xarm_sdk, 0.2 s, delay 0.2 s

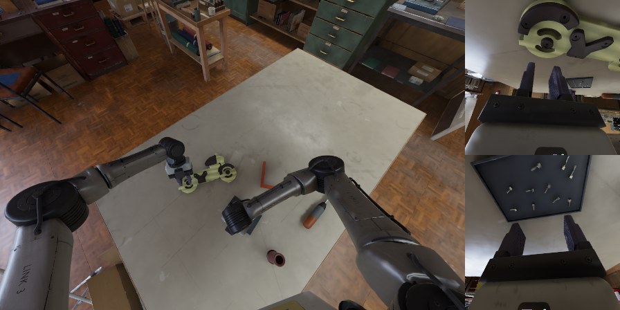R 271 -46 50, 0 0 -100, -79 -62 0, 70. L 496 122 74, -43 1 -90, 2 -100 -2, 28. Base. Head -16 62. Camera 222 -17 734, 45 -13 -88, -27 -96 0
right.set_servo_cartesian([270.6, -45.7, 50.5, 179.8, 0.0, -51.9])
right.set_gripper_position(631)
left.set_servo_cartesian([495.6, 122.1, 74.0, -178.9, 25.3, 1.5])
left.set_gripper_position(254)
base.move(0.0, 0.0, 0.0)
head.move(-15.8, 62.0)

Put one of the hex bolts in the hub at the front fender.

right.set_servo_cartesian([273.9, -44.8, 50.4, 180.9, -0.2, -47.4])
right.set_gripper_position(594)
left.set_servo_cartesian([498.4, 126.7, 76.9, -178.9, 25.3, 1.5])
base.move(0.1, 0.0, 0.0)
